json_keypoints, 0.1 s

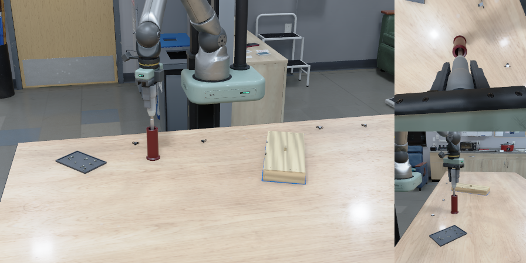R 460 -301 202, 0 0 -100, -84 55 0, 35. Base. Camera 2038 -454 771, -90 18 -39, 19 98 0
{"arm": {"points": [459.6, -301.0, 321.9, 483.2, -315.8, 201.9, 436.9, -285.6, 201.8]}, "base": [0.0, 0.0, 0.000]}

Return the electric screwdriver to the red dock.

{"arm": {"points": [459.7, -301.0, 299.0, 468.8, -306.4, 179.0, 452.0, -295.4, 178.9]}}
